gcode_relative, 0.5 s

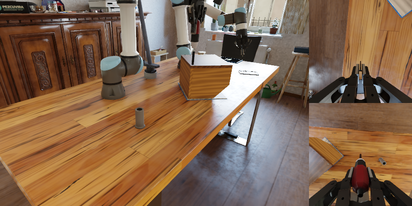R 559 -355 420, 0 0 -100, 7 -100 0, 30. L 534 413 212, 29 -15 -95, -95 -14 -27, 6. Camera 989 -1130 489, -58 69 -43, 76 64 1

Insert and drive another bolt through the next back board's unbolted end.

T1 G91 G1 X1.0 Y-2.3 Z0.9 A0.0 B0.0 C0.0 S20.0
T2 G91 G1 X-7.1 Y-94.8 Z49.7 A9.3 B-0.6 C-5.6 S0.2
